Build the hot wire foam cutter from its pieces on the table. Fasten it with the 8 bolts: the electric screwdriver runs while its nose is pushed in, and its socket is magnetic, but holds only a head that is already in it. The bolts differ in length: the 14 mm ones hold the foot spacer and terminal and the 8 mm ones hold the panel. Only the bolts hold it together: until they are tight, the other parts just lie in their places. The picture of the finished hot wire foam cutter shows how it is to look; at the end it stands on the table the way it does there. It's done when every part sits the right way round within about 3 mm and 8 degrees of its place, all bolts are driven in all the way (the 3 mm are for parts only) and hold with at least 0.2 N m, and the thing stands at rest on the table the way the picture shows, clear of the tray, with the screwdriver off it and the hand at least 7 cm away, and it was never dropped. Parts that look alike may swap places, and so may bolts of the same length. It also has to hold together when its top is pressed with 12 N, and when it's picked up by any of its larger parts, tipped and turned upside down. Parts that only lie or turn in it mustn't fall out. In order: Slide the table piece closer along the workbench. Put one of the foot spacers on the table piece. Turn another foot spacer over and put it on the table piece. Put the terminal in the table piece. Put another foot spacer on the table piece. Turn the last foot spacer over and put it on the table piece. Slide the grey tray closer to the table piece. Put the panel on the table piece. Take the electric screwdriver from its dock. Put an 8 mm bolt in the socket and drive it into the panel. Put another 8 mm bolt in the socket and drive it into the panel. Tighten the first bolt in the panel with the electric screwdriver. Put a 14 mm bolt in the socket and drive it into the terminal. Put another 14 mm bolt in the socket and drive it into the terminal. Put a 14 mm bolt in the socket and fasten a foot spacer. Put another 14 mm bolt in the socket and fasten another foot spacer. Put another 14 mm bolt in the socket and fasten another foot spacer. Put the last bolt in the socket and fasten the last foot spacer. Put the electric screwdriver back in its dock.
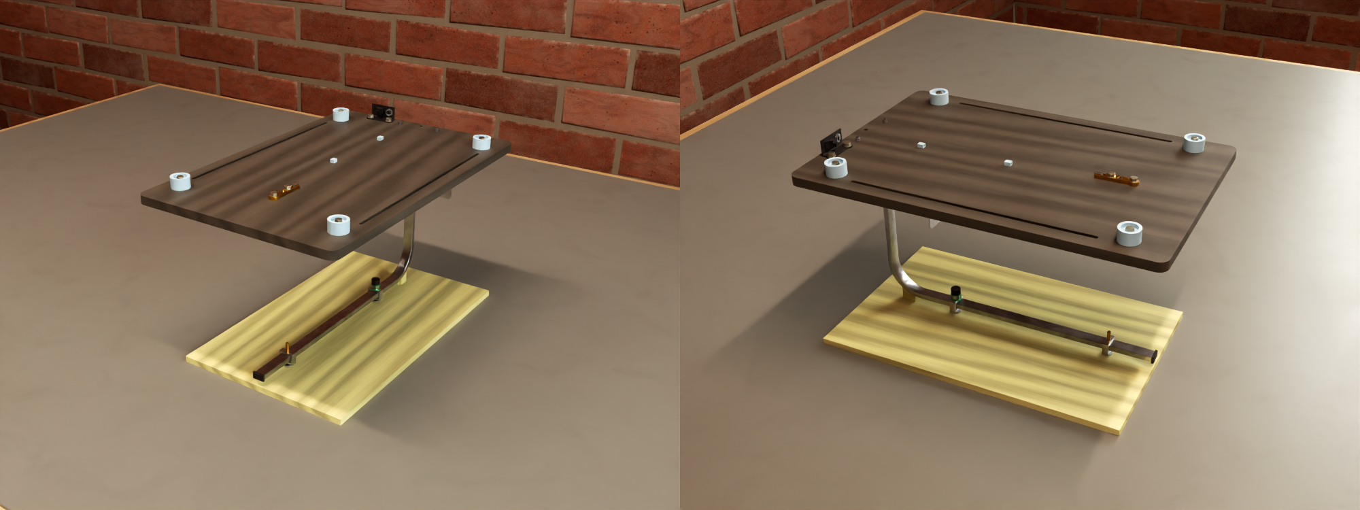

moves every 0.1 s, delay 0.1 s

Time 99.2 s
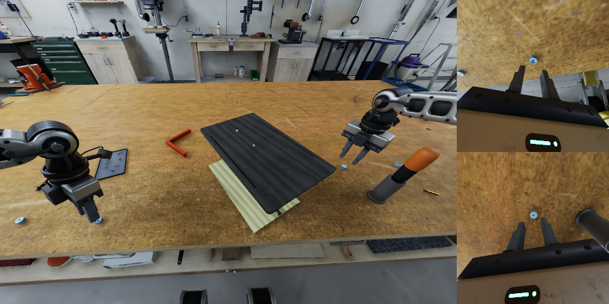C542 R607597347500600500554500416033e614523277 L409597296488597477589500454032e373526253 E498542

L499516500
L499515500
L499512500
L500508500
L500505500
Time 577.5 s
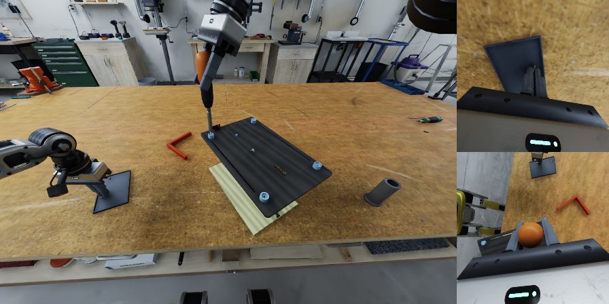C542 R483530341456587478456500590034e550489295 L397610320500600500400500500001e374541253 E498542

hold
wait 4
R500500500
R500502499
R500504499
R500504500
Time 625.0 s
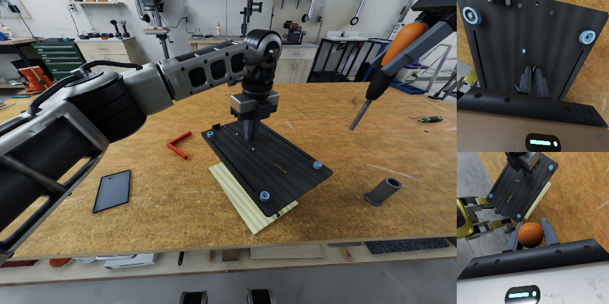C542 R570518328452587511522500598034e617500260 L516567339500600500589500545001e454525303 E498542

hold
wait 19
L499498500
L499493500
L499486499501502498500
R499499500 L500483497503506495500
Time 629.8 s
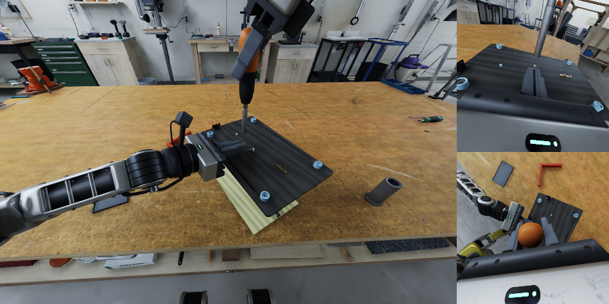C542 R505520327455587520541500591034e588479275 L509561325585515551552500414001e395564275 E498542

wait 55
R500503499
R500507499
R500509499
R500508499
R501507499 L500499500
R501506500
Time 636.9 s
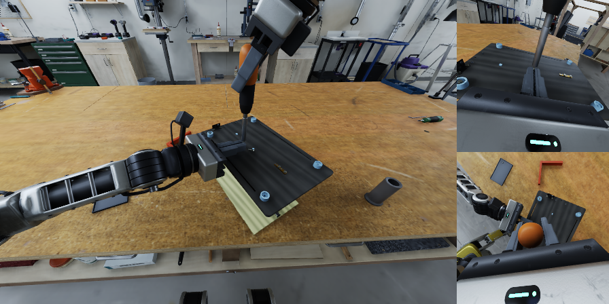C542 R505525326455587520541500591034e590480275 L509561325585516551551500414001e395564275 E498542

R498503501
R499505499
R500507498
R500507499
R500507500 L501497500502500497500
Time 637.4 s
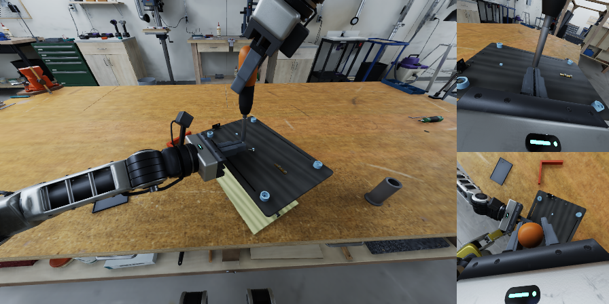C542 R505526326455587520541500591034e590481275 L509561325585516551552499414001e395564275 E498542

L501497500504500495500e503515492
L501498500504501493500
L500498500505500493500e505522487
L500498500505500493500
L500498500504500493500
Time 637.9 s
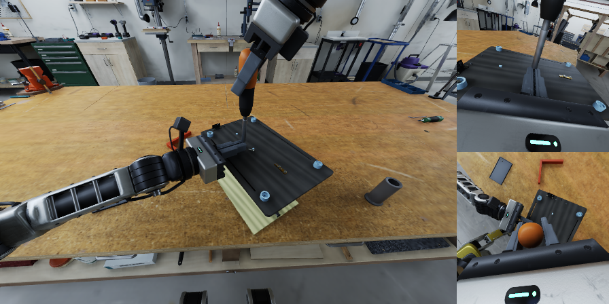C542 R505527326455587520540500591034e590481275 L509561325586507551551500414002e396570271 E498542

R500501500
R500499499 L501498500
R499499499
R499500500
hold
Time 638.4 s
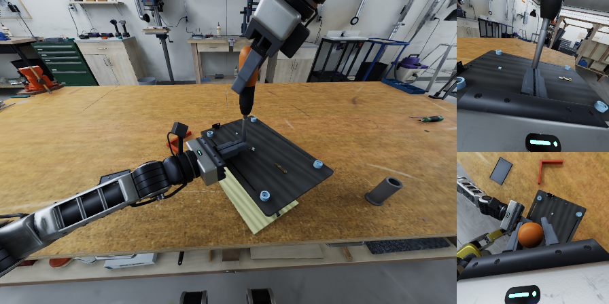C542 R505526326456587520541499591034e590480275 L510561325586501551551500414001e397574269 E498542

hold
hold
hold
hold
L500499500
hold
hold
hold
hold
hold
hold
hold
hold
hold
hold
hold
hold
L500499500
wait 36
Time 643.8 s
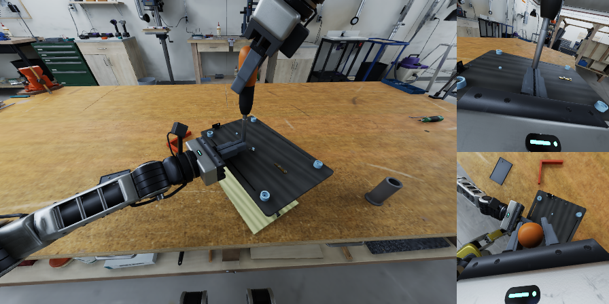C542 R505526326456587520541500591034e590481275 L510561325586501551551500414001e397574269 E498542

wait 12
L500499500501500499515
L500499500501500499510
hold
hold
R500497500 L498502499e500503497
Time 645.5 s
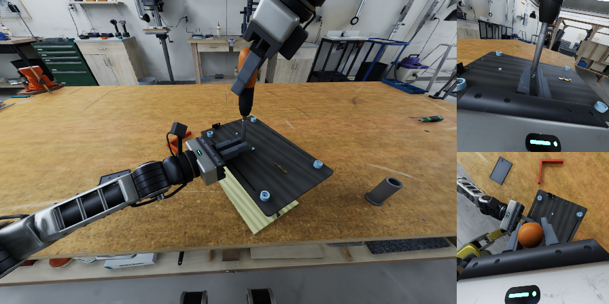C542 R505526326456587520541500591034e590481275 L510560325586499551551500414011e398575268 E498542

R500493500e499496496 L494501496
R501489502 L488499496500499502500e491497491
R504488509 L481495500501498506500
R507491520 L477493508503496512500e483478501
R511497534 L475488521505494520500
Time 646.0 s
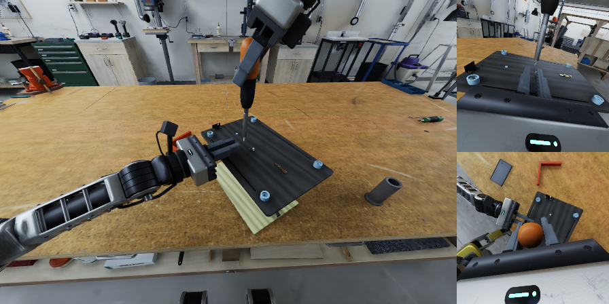C542 R506523329455587520541500591034e589480275 L503559325585504553553504415011e394573266 E498542

R514503542 L474484529505494525500
R517507547 L471483533505495527500
R517507548 L467485532505496528500
R515506547 L462486529504497529500
R513506541 L458488526502498529500
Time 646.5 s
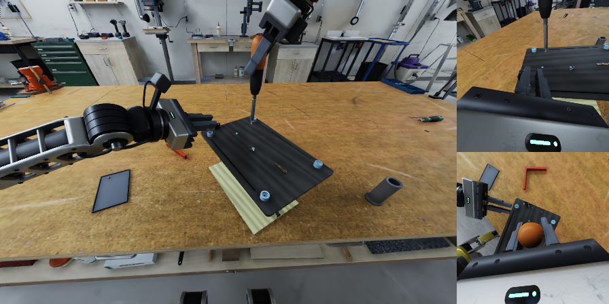C542 R514525352455587519540500592034e584486285 L488551340570535562551537422011e386548274 E498542

R510504532 L454490524501499529500
R507502521 L451494522500501530500
R503500509 L449498518499503529500
L448502514497504528500
L448506510496505526500
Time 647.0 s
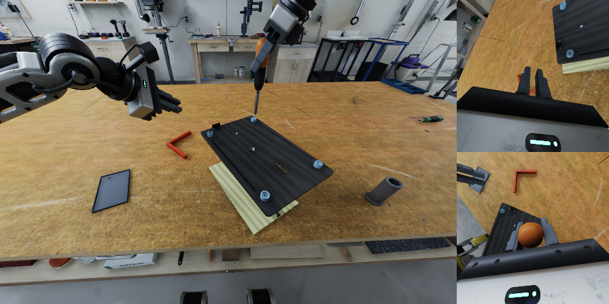C542 R518527364455587520540500591034e578492292 L462548352543566562523558422011e384531274 E498542

R500499500 L449510507494506524500
L450514504493507523500
L452518502492508521500
L453521499492508518500
L454524496491508516500
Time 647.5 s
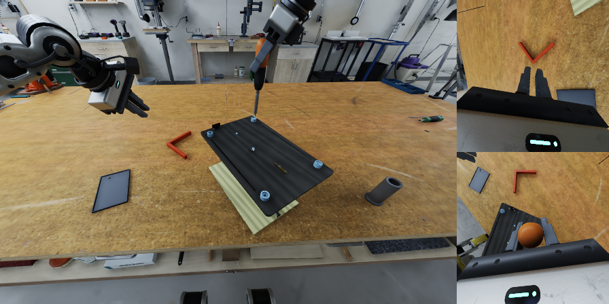C542 R518527365455587520541500591034e578492292 L435555354519586548489551415011e383527272 E498542

L456527494490508515500
L459528492490509513500
L460531490489509511500
L462534489489510509500
L464536487489510507500
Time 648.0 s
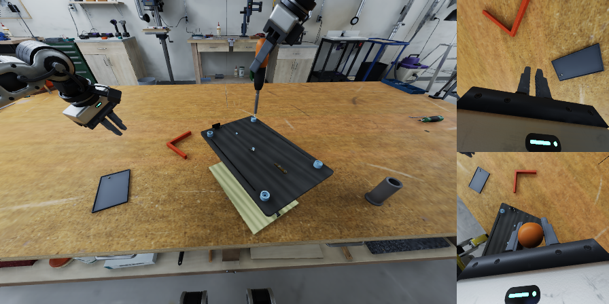C542 R518527365455587520541500591034e578492292 L413571350503596529465529411011e381529270 E498542

L466537486489510506500
L469537485489510505500
L471538484489510503500
L473537484489510501500
L477533485491509500500
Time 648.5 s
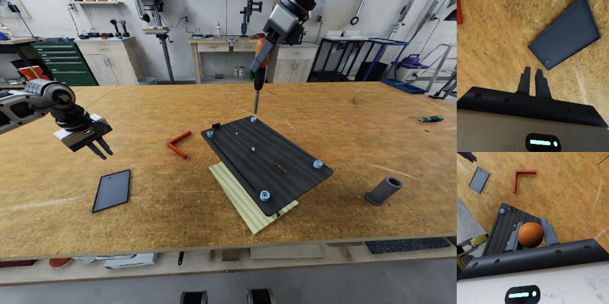C542 R518527365455587520541500591034e578492292 L396591343499600509446507416011e380534267 E498542

L484525488493507500500
L490516492496504500500
L496508496498502500500
hold
hold
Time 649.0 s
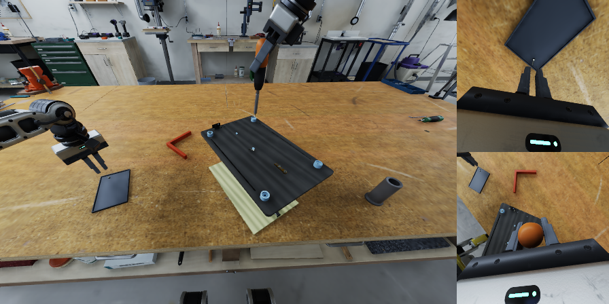C542 R518527365455587520541500591034e578492292 L389600338500600500439500421011e380538267 E498542

hold
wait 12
R500500500 L501502499
R499501501 L504506497500499500500
R498503501 L507511495
R499504500 L508515495500498500500e499501498
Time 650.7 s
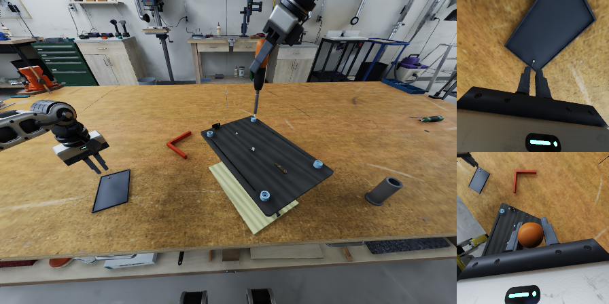C542 R518527365455587520541500591034e578492292 L390601338500600500439500421011e380538267 E498542

R500504499 L507515495
R501503500 L504512498
R500502500 L502509499
L500507500
L500504500
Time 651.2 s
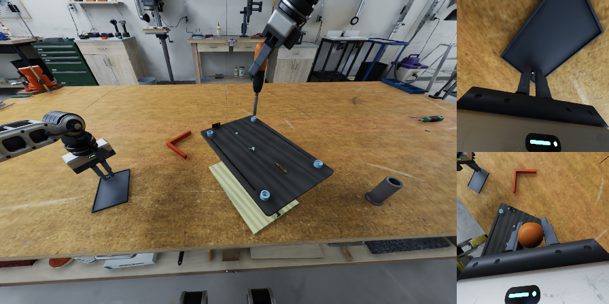C542 R517529365455587520541500591034e578493293 L393608336500600500441500419011e380539266 E498542

L500502500
hold
L500500500500500500496
hold
hold
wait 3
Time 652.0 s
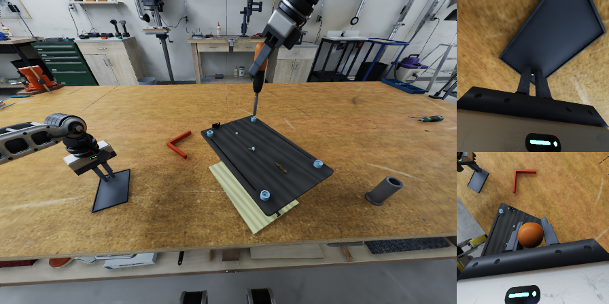C542 R517529365455587520541500591034e578493292 L393609336500600500441500420011e380539267 E498542

L500500501500500500497
hold
L501500500
L502500498
L504500497
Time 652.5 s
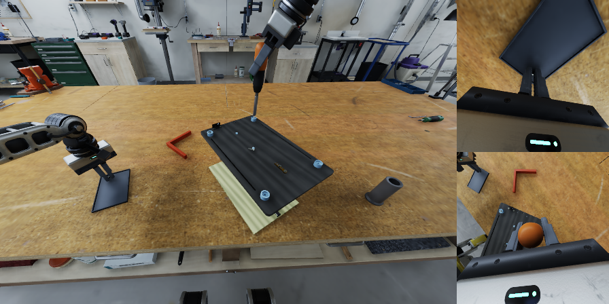C542 R517529365455587520541500591034e578493292 L393609336500600500441500420006e380539267 E498542

L506501496
L507501495
L506500495
L504500496500500500505
hold
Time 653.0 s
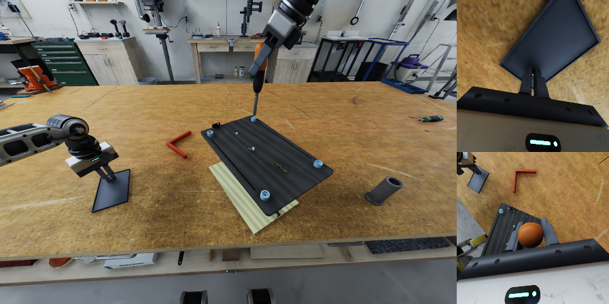C542 R517529365455587520541500591034e578493293 L396609334500600500441500420006e379539265 E498542

L501501499
hold
L500500500
L498500502
L496500504
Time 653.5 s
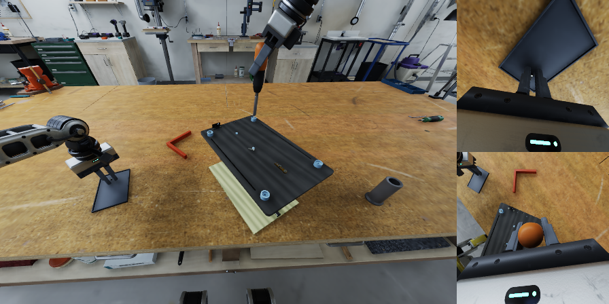C542 R517529365455587520541500591034e578493292 L396609333500600500441500420011e379539265 E498542

L494500505
L493501505
L494501505
L495501504
hold
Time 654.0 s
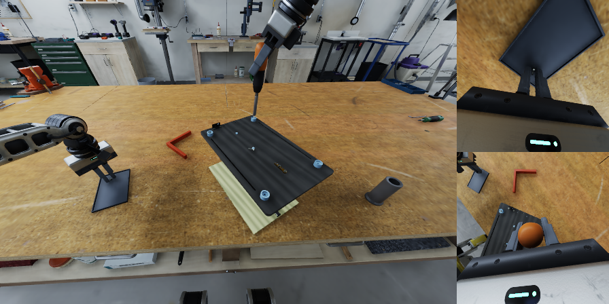C542 R517529365455587520541500591034e578493293 L393609336500600500441500420011e380539266 E498542

L498501501
hold
L500501500500500500489
hold
L500502500
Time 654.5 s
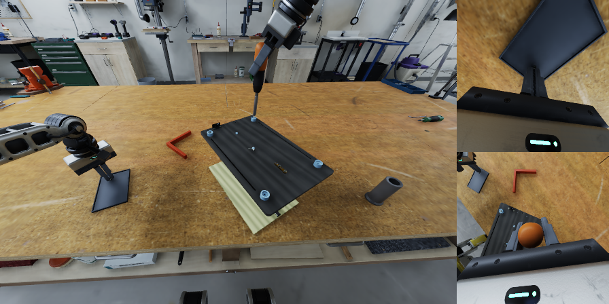C542 R517529365455587520541500591034e578493293 L393609336500600500441500420002e380539267 E498542

hold
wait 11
R500501501
R500500503
R500500504
R500500504
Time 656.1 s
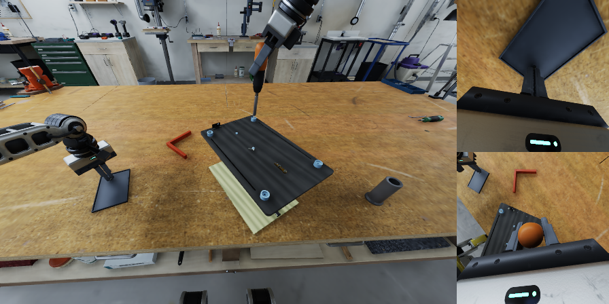C542 R517529365455587520541500591034e578493293 L393609336500600500441500420001e380539267 E498542

R500500503
R500501503
R500501502
hold
hold
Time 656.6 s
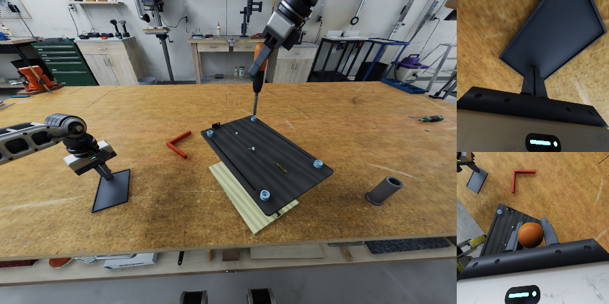C542 R517529367455587520541500591034e577493294 L393609336500600500441500420001e380539266 E498542

hold
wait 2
R500500499
R501501498
R501503497
R501503498
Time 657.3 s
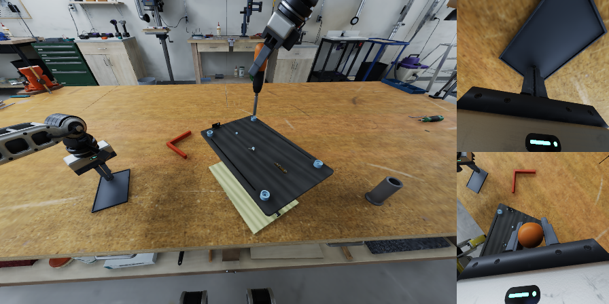C542 R518529366455587520540500591034e577493293 L393609336500600500441500420001e380539266 E498542

R500503499
hold
hold
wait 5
R499500499
R500500499
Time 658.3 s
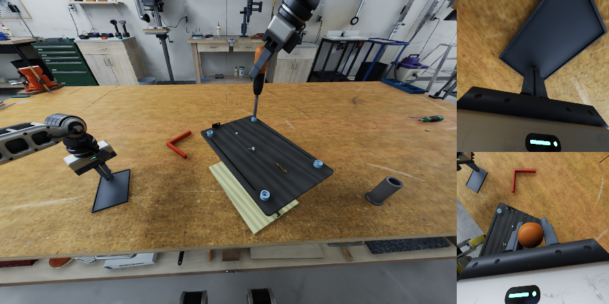C542 R518531365455587520541500591034e578493293 L393609336500600500441500420001e380539267 E498542

R502500500
R502500502
R501500503
R498500502
R497500501
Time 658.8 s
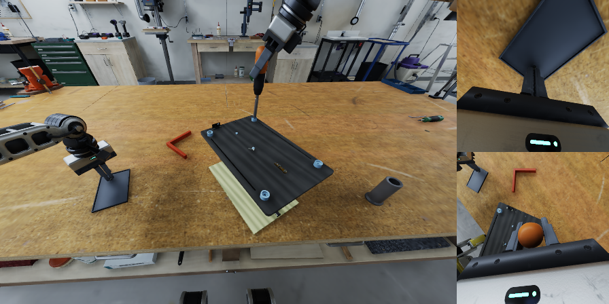C542 R518531366455587519540501591034e578494293 L393609336500600500441500420001e380539267 E498542

R497500499
R499500497
R502500498
R503500499
R501500501
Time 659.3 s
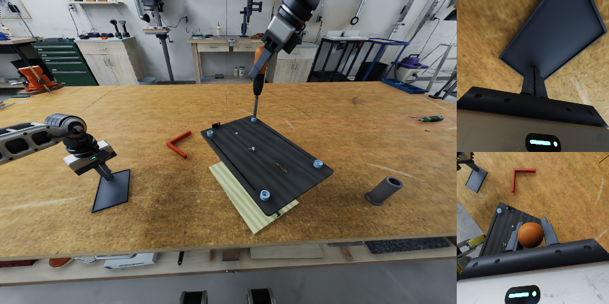C542 R518531365455587520541499591034e579493293 L393609336500600500441500420001e380539267 E498542

hold
R499501501
hold
hold
hold
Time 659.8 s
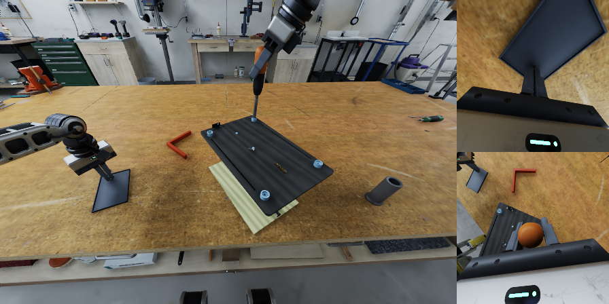C542 R518531365455587520541500591034e579494293 L393609336500600500441500420001e380539267 E498542

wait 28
R500502501
R500504501
R500506501
R500506501
R500506501
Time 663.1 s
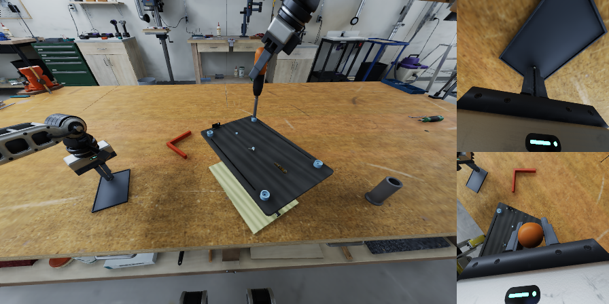C542 R518531366455587520541500591034e579494293 L393609336500600500441500420001e380540267 E498542

hold
hold
hold
hold
hold
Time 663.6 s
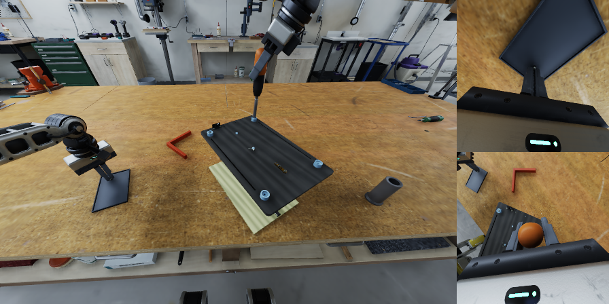C542 R518532366455587520541500591034e579494293 L393609336500600500441500420001e380539267 E498542

R500504501500500500500
hold
hold
hold
hold
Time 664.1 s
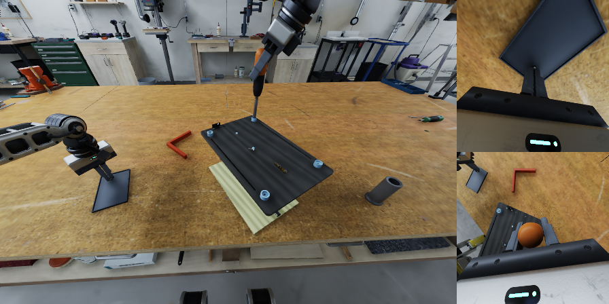C542 R518532366455587520541500591034e579494293 L393609336500600500441500420001e380540267 E498542

hold
hold
hold
hold
hold
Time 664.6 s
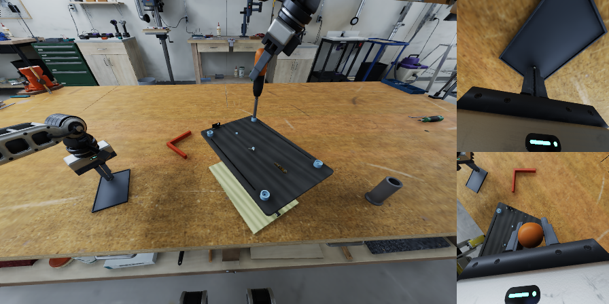C542 R518532366455587520541500591034e579494293 L393609336500600500441500420001e380539267 E498542

L500501500
R499504501 L500497500
R499505501 L500491500
L503481501501498498500
L506472501502497497500
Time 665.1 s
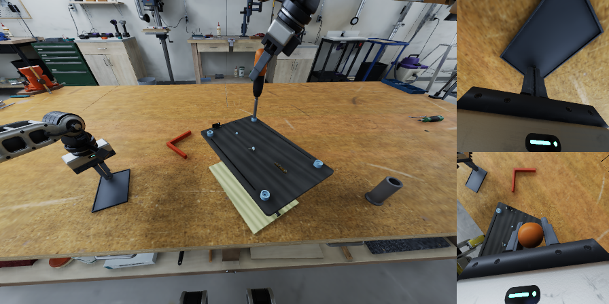C542 R518532366455587520541500591034e579494293 L393607336500600500441500419001e380539266 E498542

R500504500 L512464500503494494500
L520459499504491490500
L525455499505489487500
R500504501 L527453500506488486500
L527453500505487485500
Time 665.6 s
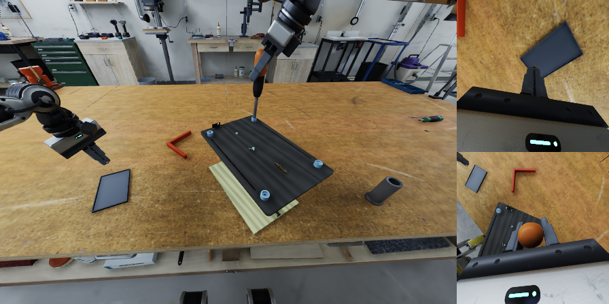C542 R518532365455587520541500591034e579494293 L402586336516598509455515412001e377534261 E498542

R500505501 L528454499505488484500
L529455499504489484500e496490491
L529458499503489484500
L535468498503489484500
L542481497503489484500
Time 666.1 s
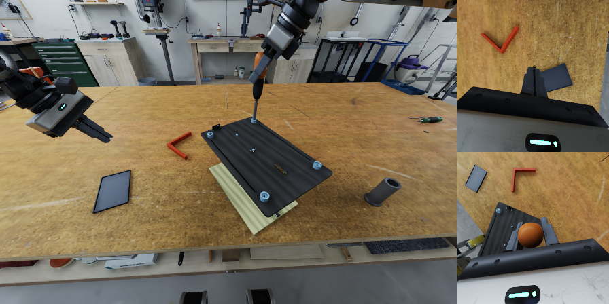C542 R518534366455587520541500591034e580495293 L418563335539589523482532407001e374531256 E498542

L548490497502489483500
L552495496501490482500
L553498495501490482500
R500505501 L554497495501491482500
L553497496500492482500
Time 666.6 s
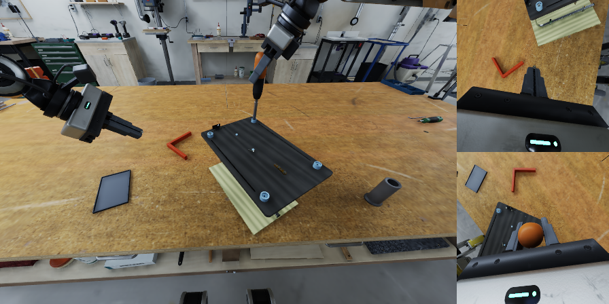C542 R518534366455587520541500591034e580495293 L444558332559573535511536407001e373532254 E498542

L553498496500492482500e503502508
Re499501499 L554498496499492482500
L554497495499492482500e507505516
Re499502499 L553499496499493481500
L552498496499494481500e512507523
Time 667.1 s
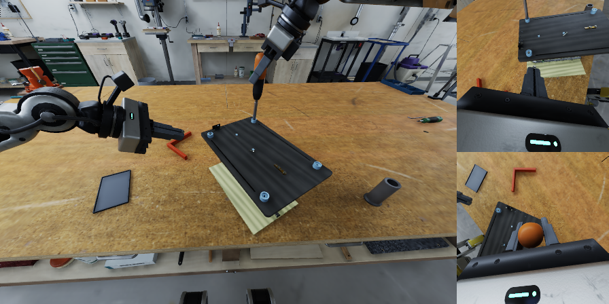C542 R518535365455587520540500591034e580495293 L473557330574551544536527410001e376537260 E498542

L551504496498495481500
L551504495498496481500
L549511494497496481500
L546512495498497482500
L536511497498497485500
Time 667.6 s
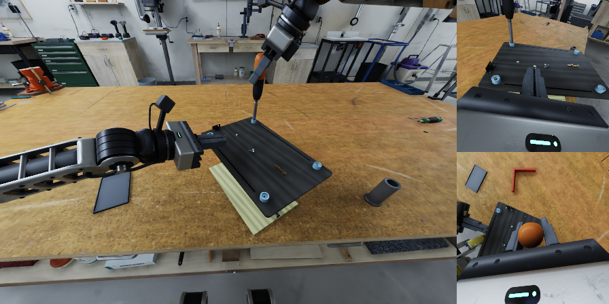C542 R518534366455587520541500591034e580494293 L500560327583526549548508413001e386549272 E498542

L525511499498497489500
L513511500499498494500
L505511500e507519496
L501508500
L500506500e502508496
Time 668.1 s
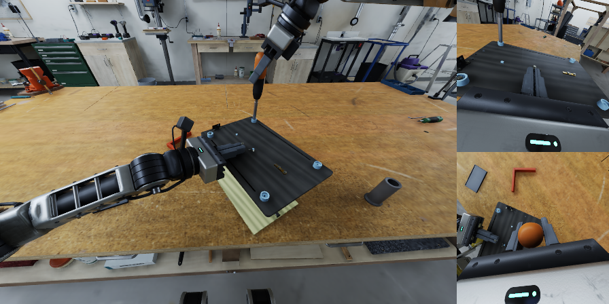C542 R518533366455587520541500591034e580494293 L509564326585515551552500414001e397569272 E498542

hold
hold
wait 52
R500503501
R500501501
R500498501
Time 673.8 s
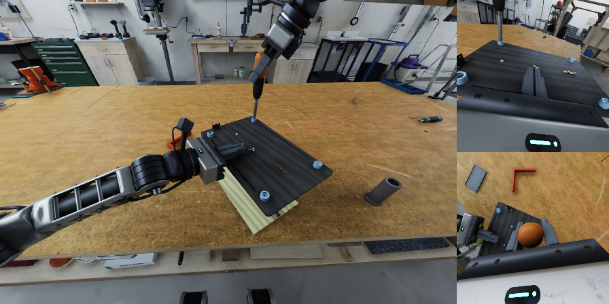C542 R518533366455587520541500591034e579494293 L509564326585515551552500414001e397572271 E498542

R500494500
R500490500
R499484498
R497484493
R494488484 L500501500
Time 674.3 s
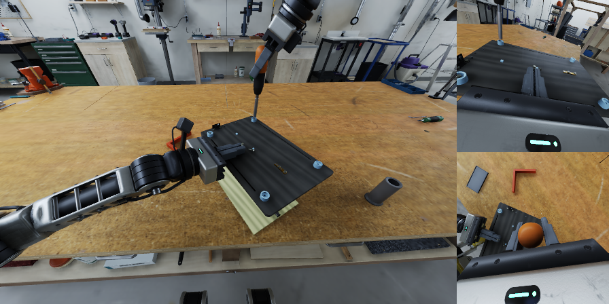C542 R518530365455587520541500591034e578493292 L509564326585515551552500414001e397571271 E498542

R491490474 L500499500e501503499
R488491464 L500497500
R486492458 L500495499e502503500
R486492455 L500495499
R486493456 L501496499
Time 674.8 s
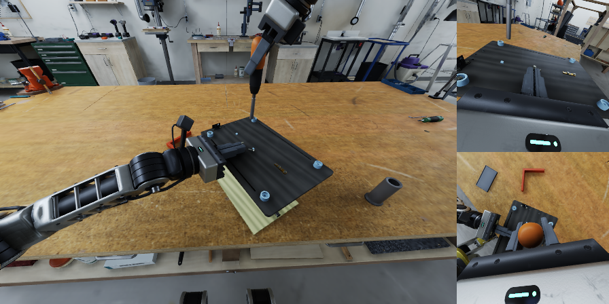C542 R512524350455587521541499591034e584486285 L509563326585515551552500414001e398572271 E498542

R486493457
R488494461
R491495470
R494496481
R497498491
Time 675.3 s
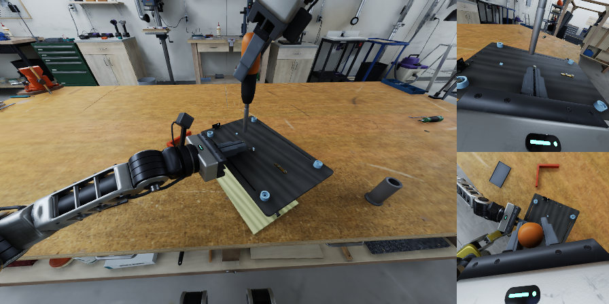C542 R506521329455587521541500591034e589480276 L509562325585515551552500414001e398572272 E498542

hold
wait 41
R500499500
hold
hold
hold
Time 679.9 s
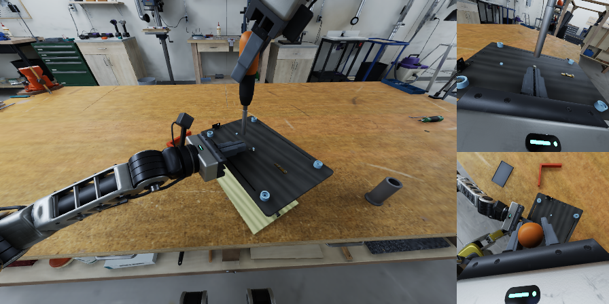C542 R505521327455587520541500591034e589479275 L509562325585515551552500414001e398572271 E498542

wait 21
R500502499
R501507498
R501509499
R501509500
R500508500
R500506499 L500499500
